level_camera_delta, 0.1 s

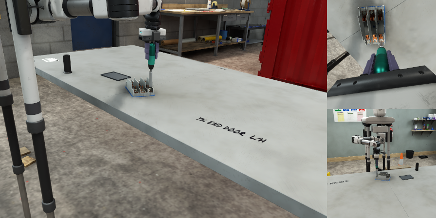R -43 269 1266, -1 100 0, 87 1 49, 30. Base. Camera 1210, 2 38 92, 100 -4 0

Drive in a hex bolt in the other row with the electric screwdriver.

R501509501500500500470 B500500500
